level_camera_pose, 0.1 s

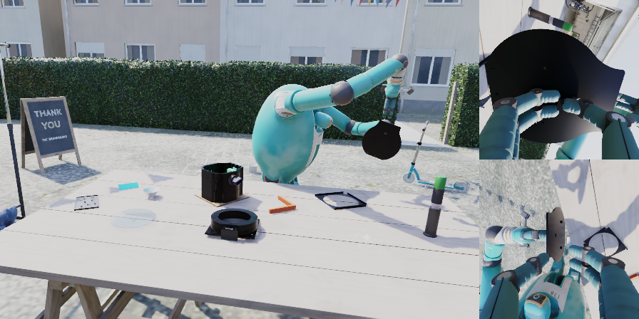R 685 170 1531, 8 94 33, -39 34 -86, 29, tips 0 -24 146, 12 23 146, -12 23 146. L 702 299 1581, -40 11 -91, 24 -95 -22, 2, tips 0 12 129, 12 -7 131, -12 -7 130. Base. Camera 587, 1 26 97, 100 -3 0
R671542633508594533461534414029t500500500i500500500m500500500 L675575645460511409524405478002t500500500i500500500m500500500 B500500500

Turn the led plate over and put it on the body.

R671543633508594533461534414030 L675575645460511409524405478000t500488493i500513491m500510494
